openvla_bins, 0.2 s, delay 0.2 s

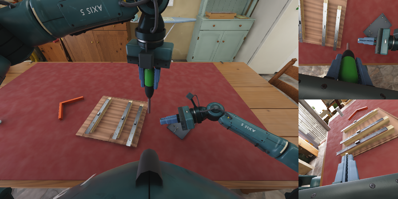R 61 95 507, -94 22 24, 14 -40 91, 2. L 1 -50 363, -1 70 71, 97 18 -17, 30. Base. Head 0 45. Camera 529, 0 -71 -71

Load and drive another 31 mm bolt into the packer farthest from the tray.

122 127 126 154 113 136 0 131 133 133 128 127 125 0 128 128 128 128 128
